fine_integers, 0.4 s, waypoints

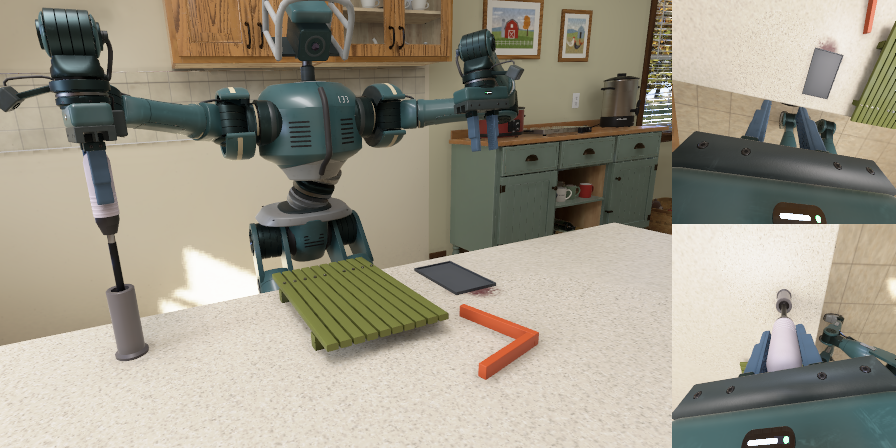R 496 -475 253, 0 0 -100, -97 -26 0, 33. L 423 264 263, 17 0 -99, 0 -100 0, 36. Base. Camera 1165 -380 343, -90 35 -25, 37 93 -5
49558,-47490,25307,-24859,19133,-16,3319,42275,26387,26320,31291,-36,2659,3569,0,0,0

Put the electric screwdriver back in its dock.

49672,-47672,18762,-24850,19129,-9,0,42256,26405,26325,31291,-33,2663,3569,0,0,0
